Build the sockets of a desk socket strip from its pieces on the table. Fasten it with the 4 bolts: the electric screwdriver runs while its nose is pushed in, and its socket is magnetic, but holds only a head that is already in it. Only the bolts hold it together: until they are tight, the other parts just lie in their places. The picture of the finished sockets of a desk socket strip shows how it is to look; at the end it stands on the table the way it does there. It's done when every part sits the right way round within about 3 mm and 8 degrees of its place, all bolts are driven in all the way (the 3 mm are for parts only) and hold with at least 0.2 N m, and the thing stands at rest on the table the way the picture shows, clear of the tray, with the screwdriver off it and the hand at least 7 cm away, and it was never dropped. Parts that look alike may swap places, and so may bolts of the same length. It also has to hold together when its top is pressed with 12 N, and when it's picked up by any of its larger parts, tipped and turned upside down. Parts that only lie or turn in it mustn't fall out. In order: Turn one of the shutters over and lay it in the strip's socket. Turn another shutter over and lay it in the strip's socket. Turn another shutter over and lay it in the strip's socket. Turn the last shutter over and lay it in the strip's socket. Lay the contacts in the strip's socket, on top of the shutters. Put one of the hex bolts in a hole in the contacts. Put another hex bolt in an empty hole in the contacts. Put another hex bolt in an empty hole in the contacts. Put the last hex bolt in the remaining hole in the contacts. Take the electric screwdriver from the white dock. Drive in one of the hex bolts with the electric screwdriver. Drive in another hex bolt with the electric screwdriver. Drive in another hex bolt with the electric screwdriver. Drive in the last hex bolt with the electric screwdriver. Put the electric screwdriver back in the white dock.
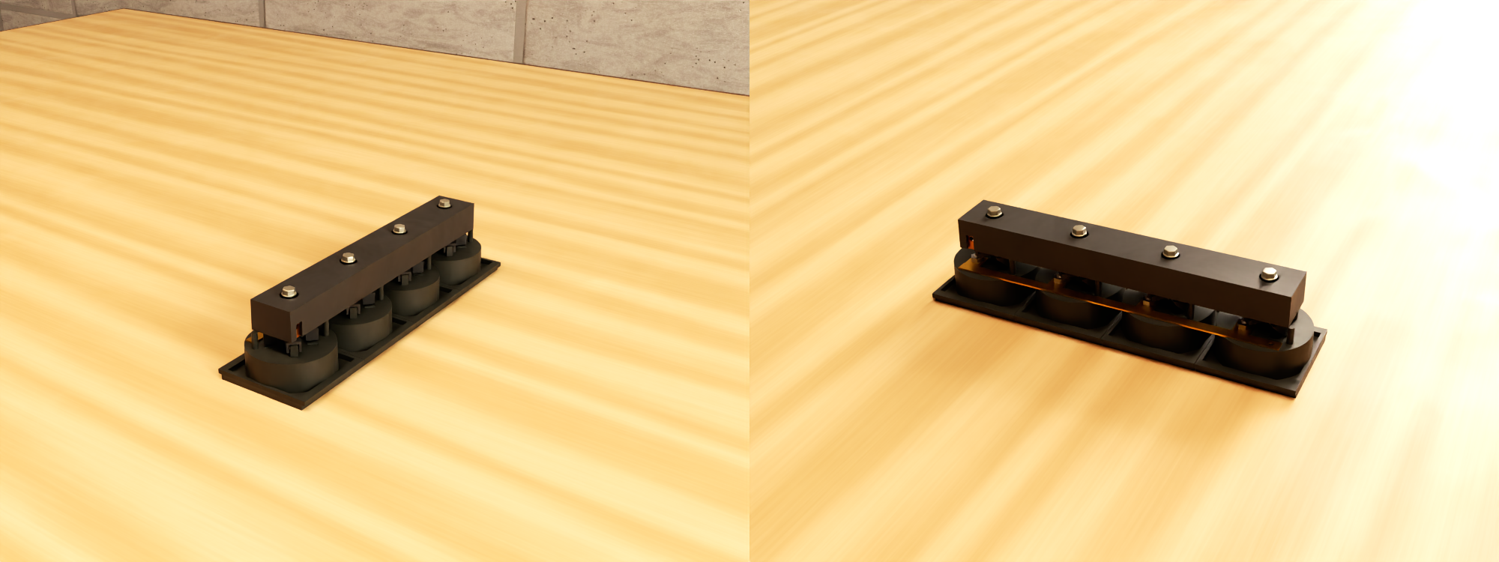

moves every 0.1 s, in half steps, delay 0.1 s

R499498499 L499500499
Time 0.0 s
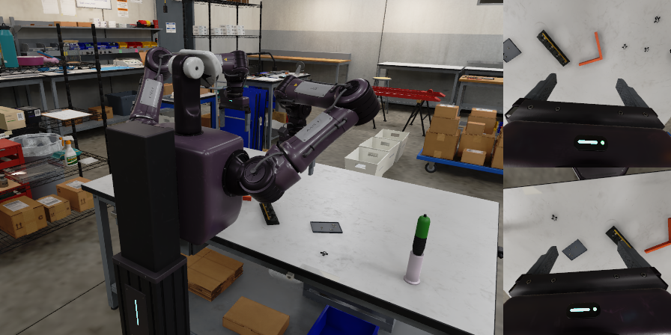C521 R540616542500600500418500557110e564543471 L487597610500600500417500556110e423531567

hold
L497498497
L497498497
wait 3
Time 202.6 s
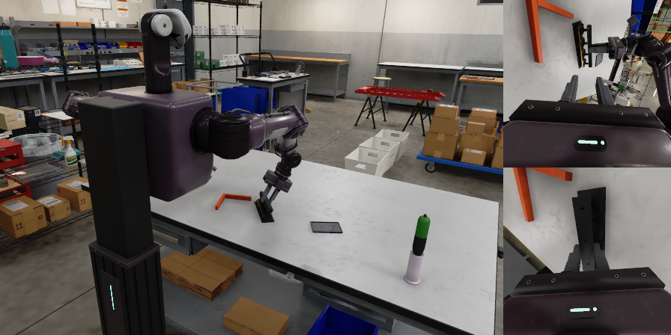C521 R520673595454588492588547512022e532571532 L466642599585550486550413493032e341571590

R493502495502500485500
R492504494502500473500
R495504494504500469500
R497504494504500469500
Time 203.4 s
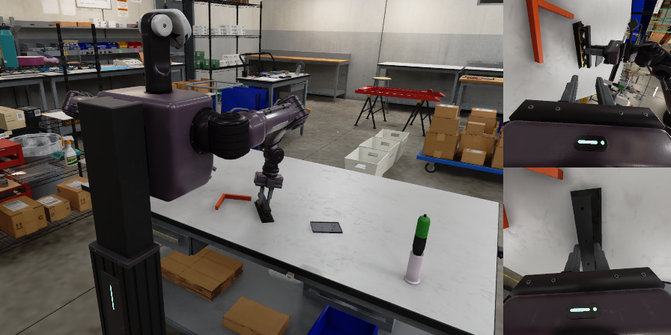C521 R518674594491599496599510513022e531562533 L466642599585550486550413493032e341572590

R499500496504500483500
R500504497502500493500
R502506496500500494500
hold
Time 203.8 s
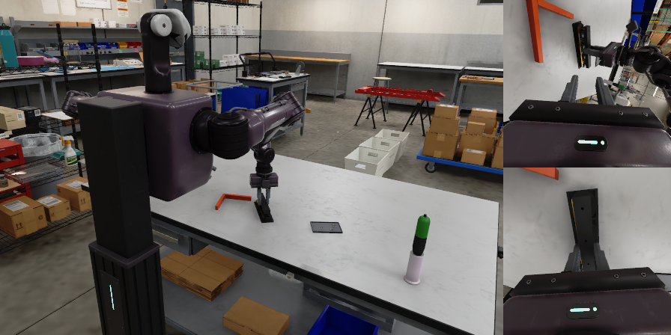C521 R518674594502600498599498513022e529561534 L466642599585550486550413493032e341571590

R502506496498500507500
R502506496498500513500
R503506497500500500500
R503506497500500492500 L501498499
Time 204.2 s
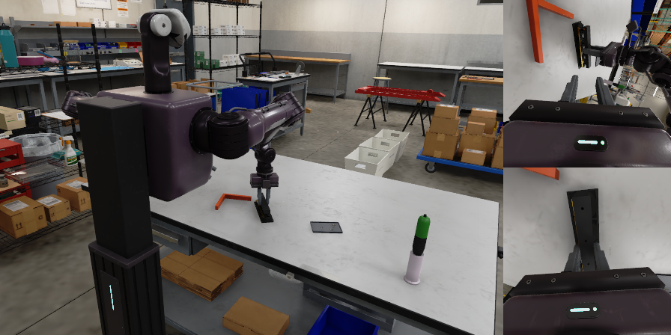C521 R518674594499600498599501513022e530562534 L466642599585550486550413493032e341572590

R499502496499500501500
R499500496498500510500
R500502497500500503500
R500504497503500494500
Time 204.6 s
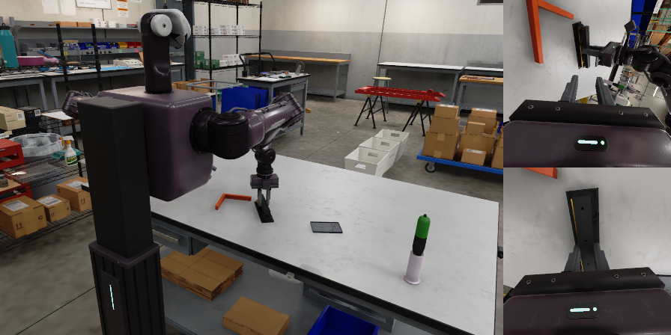C521 R518675594499600497599502513022e529563534 L466642599585550486550413493032e341572590

R500502497502500496500
R500502497500500503500
hold
hold
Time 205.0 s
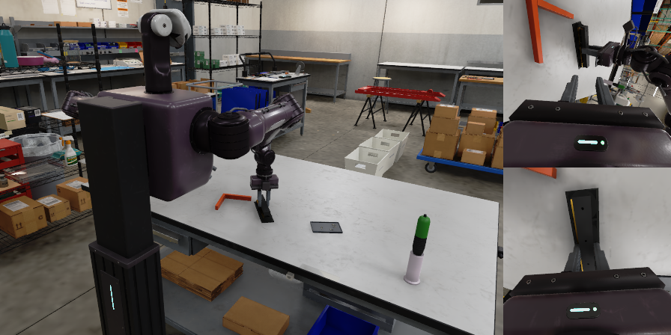C521 R518676594500600498599500513022e529563534 L466642599585550486550413493032e341571590

hold
hold
R500498497500500500514e501518499
R500498497500500500512 Le504498504
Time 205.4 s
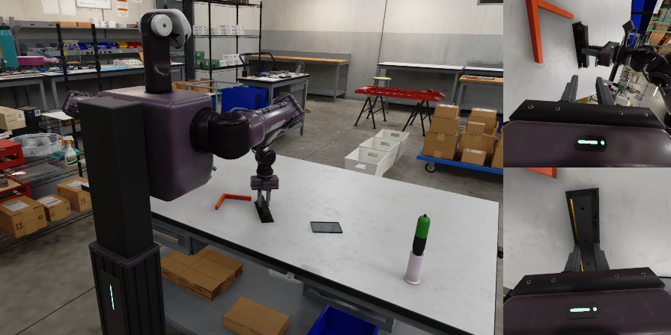C521 R518676594500600498599500513022e530563534 L466642599585550486550413493032e341571590

hold
hold
hold
hold
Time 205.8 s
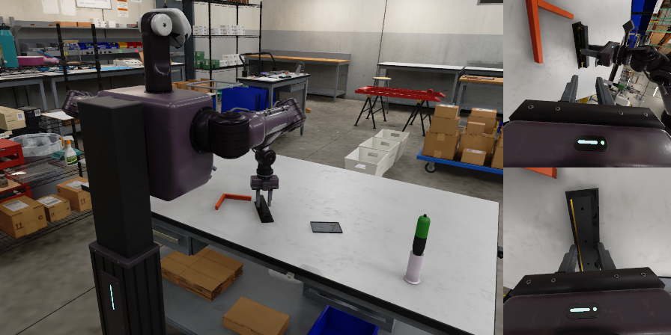C521 R518676594500600498599501513034e531566533 L466642599585550486550413493032e341571590

R500498497
R500490497
R500480497
R501464499e504490496
R501452499 Le503500503
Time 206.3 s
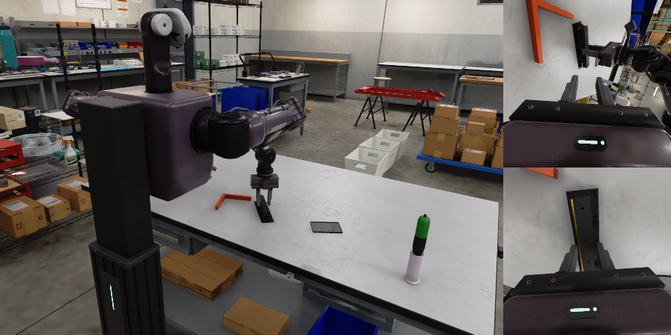C521 R518674594500600498599500513034e531564533 L466642599585550486550413493032e341571590

R500458497
R499468496
R499478499
hold
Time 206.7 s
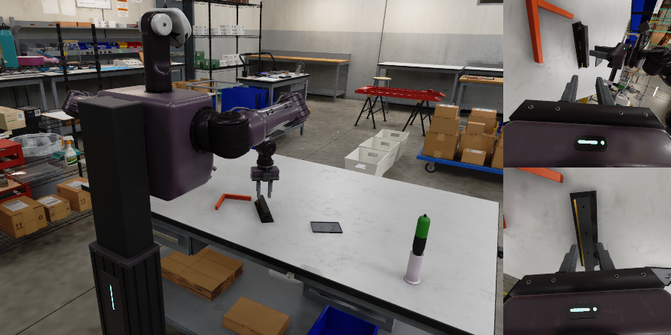C521 R518666595500600498599500513034e533561531 L466642599585550486550413493032e341571590

hold
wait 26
R500500497500500500490
R506496495
R513490488501502499500
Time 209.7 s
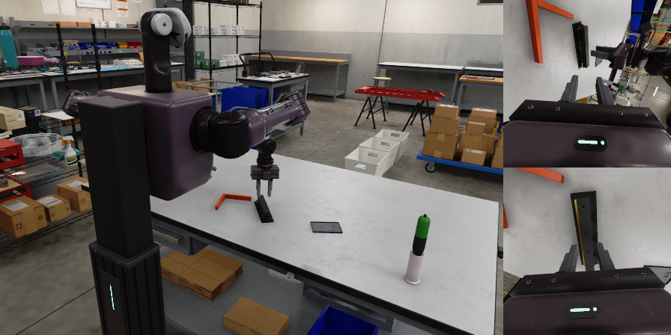C521 R519665594500600498599501513034e534560531 L466642599585550486550413493032e341571590

R529480479501504499500
R546472471500506500500
R561468463500510500500
R571464456500512500500
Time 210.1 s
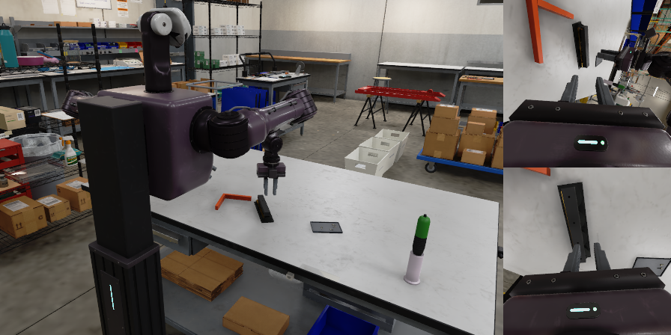C521 R526661590500600498600500509024e538557527 L466642599585550486550413493032e341571590

R576468449500512500500
R580476445500512500500e538480446
R582488444500512500500
R581500447501512501500
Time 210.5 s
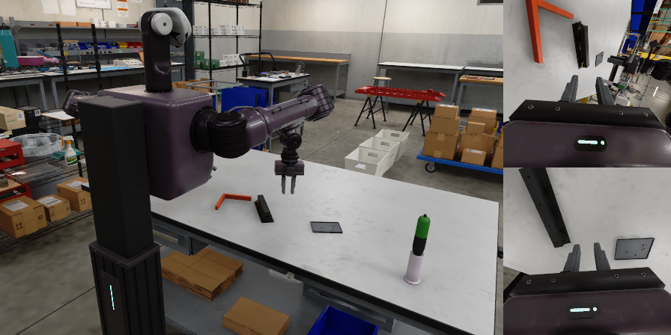C521 R543655579500600499600500500024e548552514 L466642599585550486550413493032e341571590

R581516449501512499500
R580526451501512499500e526530460
R574534453500512500500
R570542455500512500500e515540472
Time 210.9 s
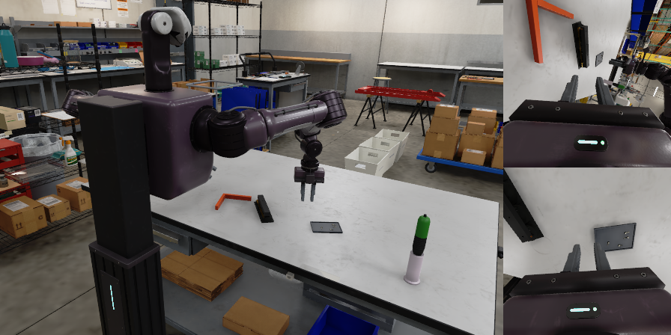C521 R561659568500600499600500490024e554555503 L466642599585550486550413493032e342571590

R557546461501508499500
R541548471501506499500
R525544483
R512542492500502500500
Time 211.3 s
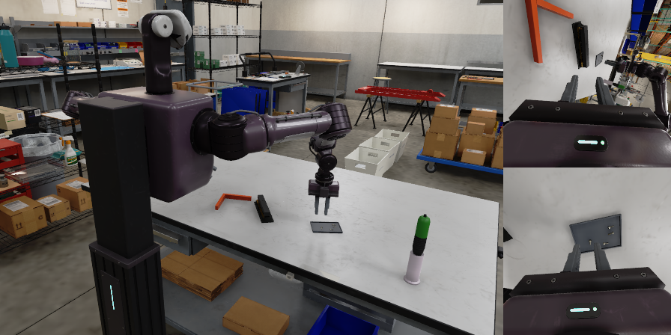C521 R572669561500600500599500484024e557562498 L466642599585550486550414493032e341572590

R503532497
R499520499
R499510499
hold
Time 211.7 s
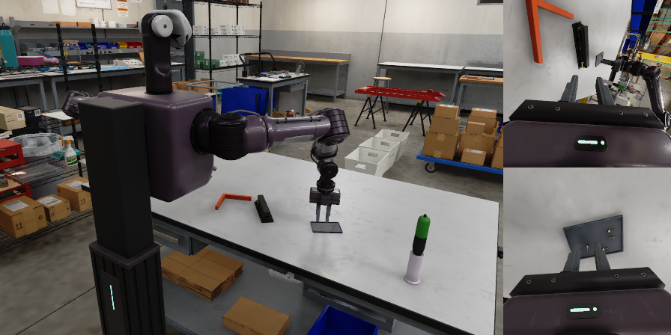C521 R573676561500600500599500484024e557566499 L466642599585550486550414493032e341572590

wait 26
R500498497500500500486
R499500499500502500500
R499504499500504500500
R497508497500504500500
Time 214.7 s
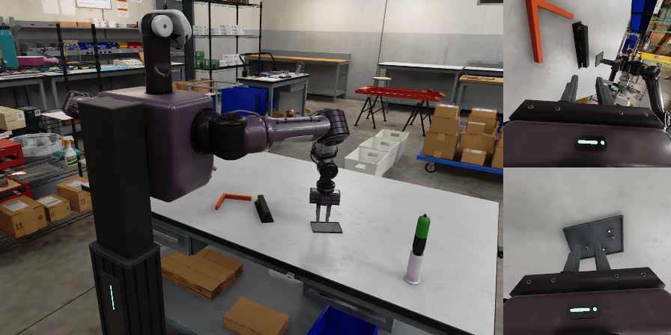C521 R573676561500600500599500483016e557567500 L466642599585550486550414493032e341572590

R500510497501506499500
R500510497501506499500
R499508499501504501500
R499506499501504501500
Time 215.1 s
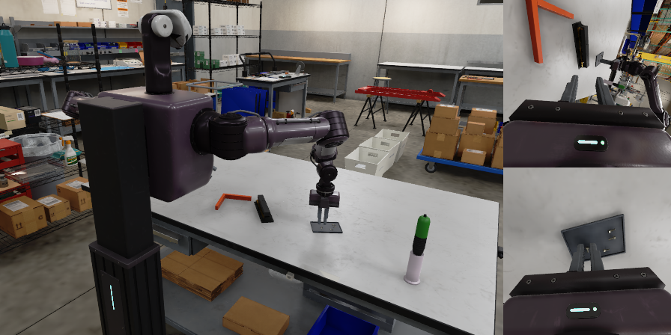C521 R573678561501600500598499479010e557568500 L466642599585550486550414493032e341572590

R499508499500504500500
R499508499
R497508497
R499506496
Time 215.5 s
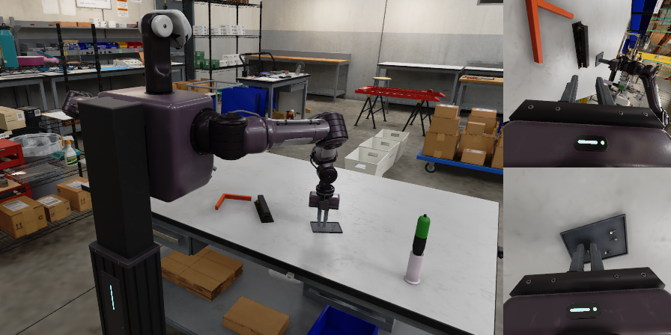C521 R573680561500600500597500477010e556569500 L466642599585550486550414493032e341572590

R500504497
R499502499
R499502499
hold
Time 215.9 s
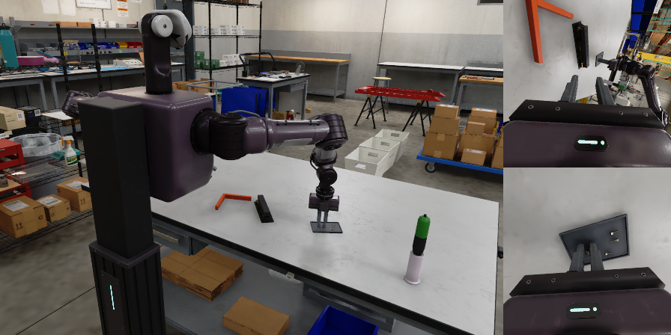C521 R573682561500600500597500477010e556570501 L466642599585550486550414493032e341572590

R501502499
hold
R499502499
R499504499
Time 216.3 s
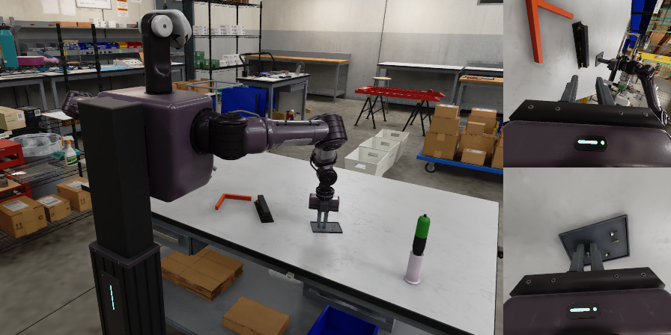C521 R573682561500600500597500477010e556571501 L466642599585550486550413493032e341572590

hold
R497506497
R497506497500500500490
R500500497
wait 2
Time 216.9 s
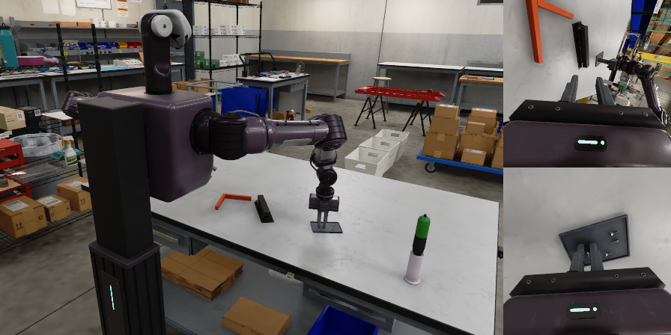C521 R573682561500600500597500477006e556571501 L466642599585550486550414493032e341572590

R499500499
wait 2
R499498499
R499494499
R500486497
R500476497
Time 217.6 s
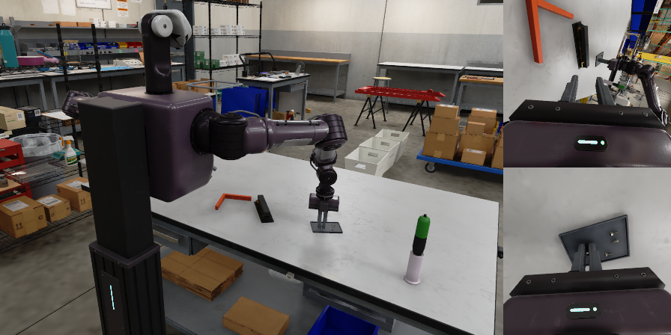C521 R573682561500600500597500477006e556570501 L466642599585550486550414493032e341572590

R499474499
R497478497
R499478499
R501474499
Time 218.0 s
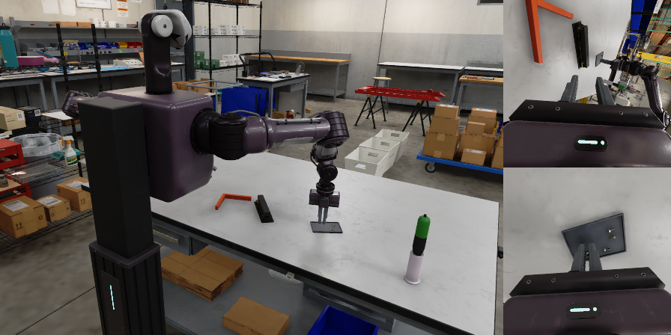C521 R573677561500600500597500477006e557567499 L466642599585550486550413493032e341572590

R500476497
R500482497
R500490497
hold
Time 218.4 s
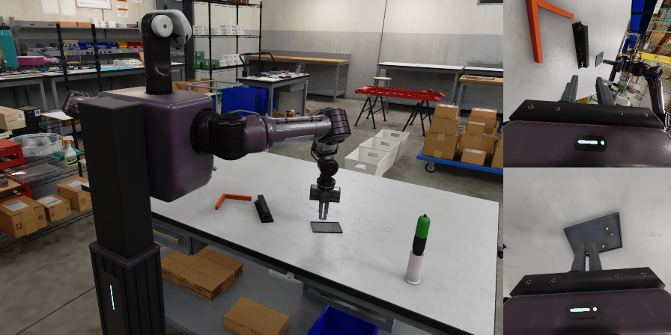C521 R574673561500600500597500477006e557565498 L466642599585550486550413493032e341572590

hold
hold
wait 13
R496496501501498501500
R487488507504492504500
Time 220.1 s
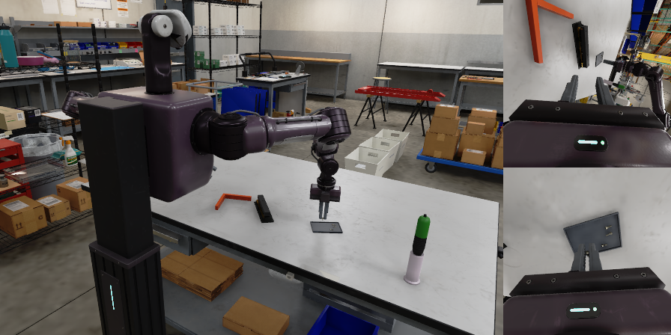C521 R573672561500600500597500478006e557565498 L466642599585550486550414493032e341572590

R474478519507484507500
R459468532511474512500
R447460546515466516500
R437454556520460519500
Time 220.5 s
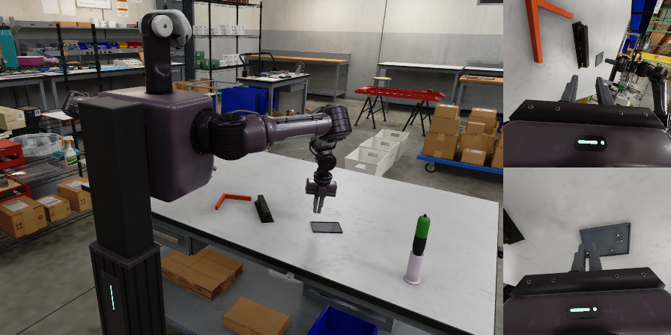C521 R567667567492600506599508493006e557563497 L466642599585550486550414493032e341572590

R432454562525456521500
R428460566529452520500
R422474566532452517500
R420486566535452517500
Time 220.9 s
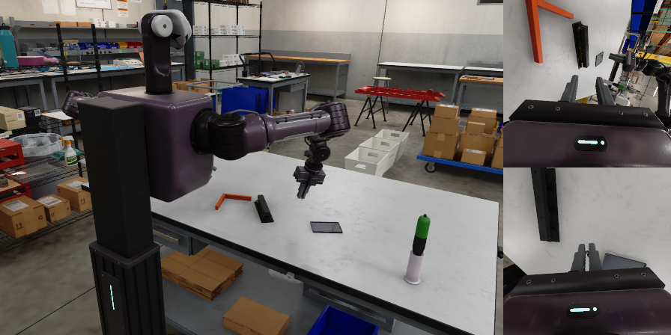C521 R549658583472594521592520535006e557562500 L466642599585550486550413493032e341572590

R421498565536454516500
R422506566540456514500
R428514564539460513500
R435524557535466508500
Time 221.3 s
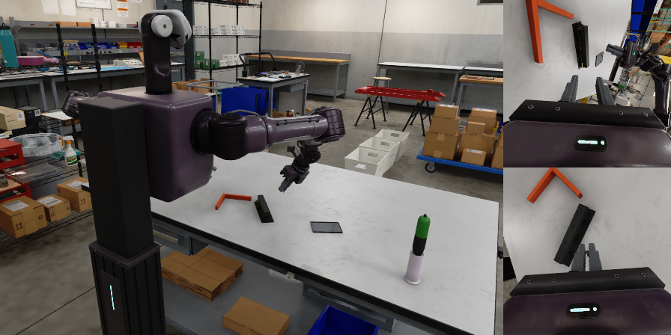C521 R534658596455583532574516565006e555566503 L466642599585550486550414493032e341572590

R446528547530474505500
R456526535521484505500
R471522521513492502500
R484516509506496500500
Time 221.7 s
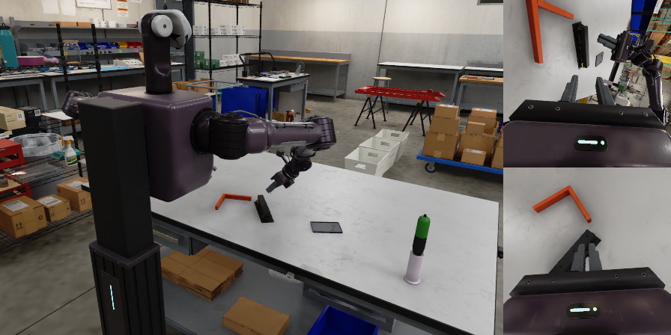C521 R522665607445574538560504580006e551575511 L466642599585550486550413493032e341572590

R491508502
R499502499
hold
hold
hold
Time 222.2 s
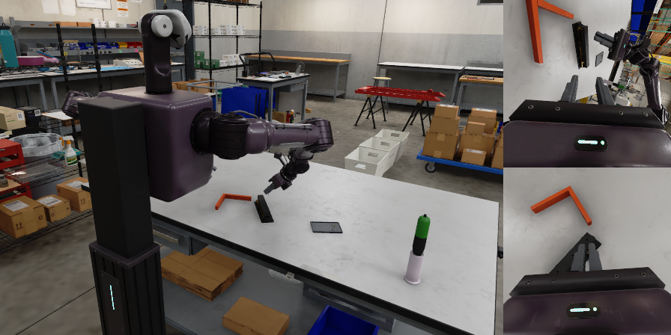C521 R521666607444574538560504580006e550576512 L466642599585550486550413493032e341572590

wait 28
R496500501
R490504507
R481506512
R474506516
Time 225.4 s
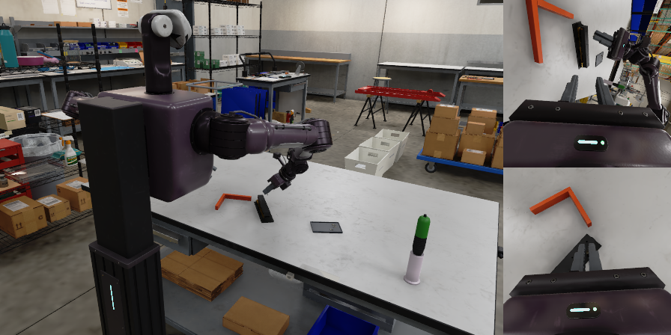C521 R520667609444574538560504580006e549577513 L466642599585550486550413493032e341572590

R471508516
R474510513
R483508508
R491504502
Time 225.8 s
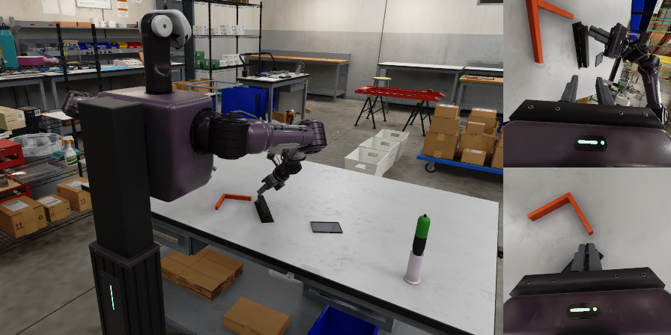C521 R514669613444574538560504580006e546579517 L466642599585550486550413493032e341572590

R497502500
R500502500
R500502497
R497502494
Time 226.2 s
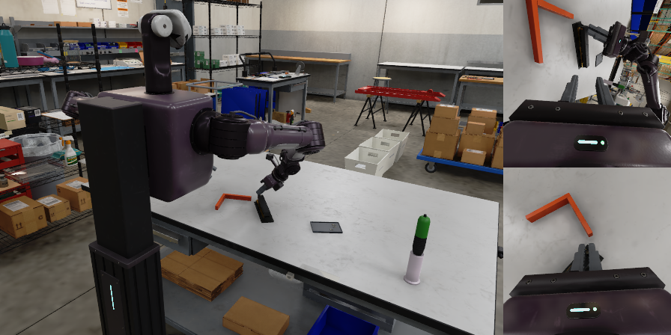C521 R513670613444574538560504580006e545580518 L466642599585550486550413493032e341572590

R499502496
R501500499
R499502499
R497502497
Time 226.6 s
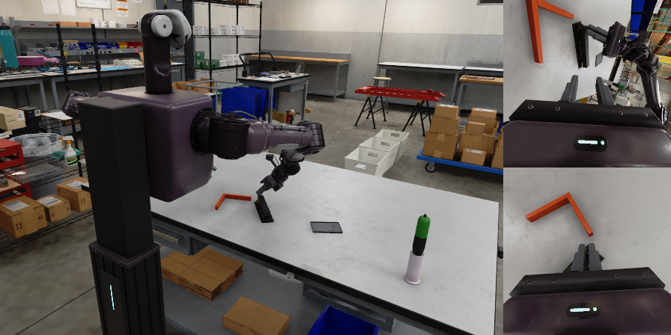C521 R513670613444574538560504580006e545580518 L466642599585550486550413493032e341572590

hold
R497504497
R497504497505500509500
R497502497512500519500
R497502497517500525500
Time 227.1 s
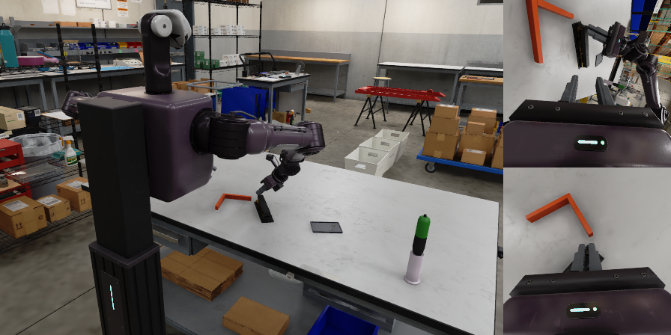C521 R513670613443572539560504580006e546581517 L466642599585550486550413493032e341572590

R499502496517500525500
R499502496516500526500
R502502496516500526500
R502502496517500525500
